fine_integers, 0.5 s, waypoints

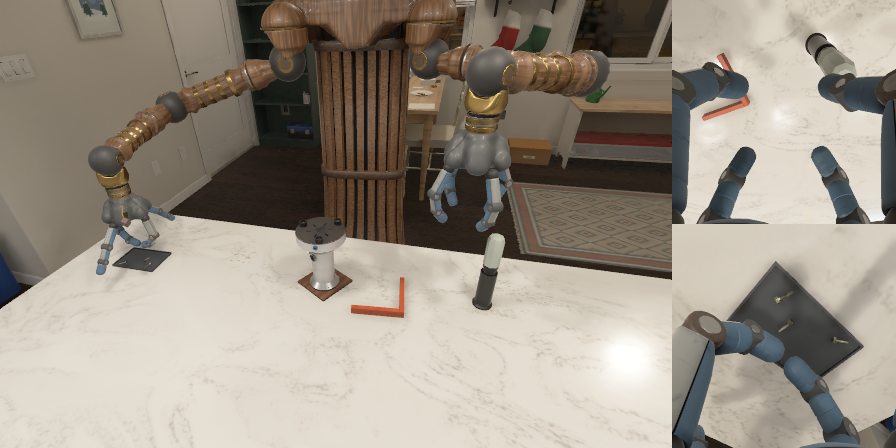R 618 -603 818, 0 0 -100, -11 -99 0, 8, tips 0 -14 163, 146 0 158, 0 14 162, -146 0 157. L 669 325 1033, 0 0 -100, -43 90 0, 92, tips 0 55 179, 56 0 179, 0 -57 179, -56 0 179. Base. Camera 1384 189 1434, -83 -18 -53, -19 98 -5
61799,-60313,81792,-31351,1761,-18,827,0,-1386,16311,14552,-2,15779,-29,1400,16247,-14573,0,15733,66871,32500,103309,6916,-30625,-34,9193,0,5473,17884,5590,-12,17906,-15,-5680,17924,-5567,-10,17921,0,0,0

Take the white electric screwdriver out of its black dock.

61793,-60318,81890,-31359,1767,-22,837,0,-1425,16228,14578,-2,15756,-28,1429,16268,-14580,0,15725,66456,38477,103140,1328,-31381,-30,6978,0,4467,17881,4480,-12,17905,-15,-4357,17926,-4352,-10,17920,8,8,2
